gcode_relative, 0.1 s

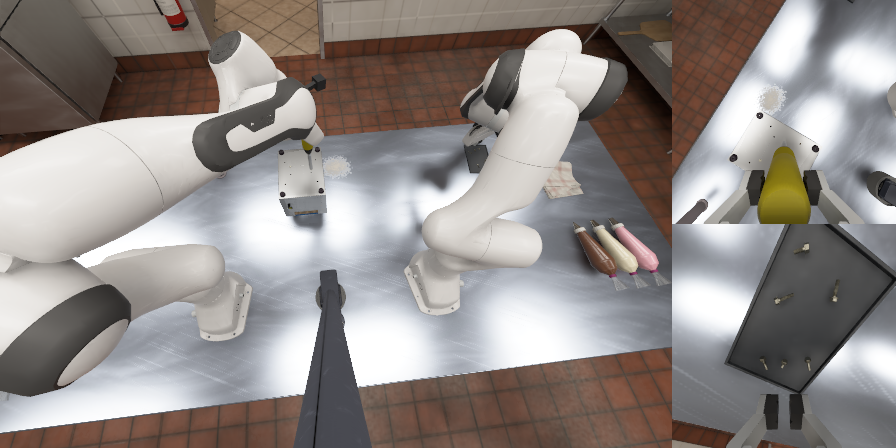R 562 -682 50, 0 0 -100, -38 92 0, 9. L 415 20 370, 23 -40 -89, -86 -50 0, 32. Camera -102 -6 889, 39 -4 -92, -11 -99 0

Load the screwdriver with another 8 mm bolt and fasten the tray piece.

T1 G91 G1 X-1.8 Y-0.5 Z-2.0 A0.0 B0.0 C-1.4 S9.5
T2 G91 G1 X-0.1 Y0.6 Z-1.7 A0.0 B0.0 C0.0 S0.0
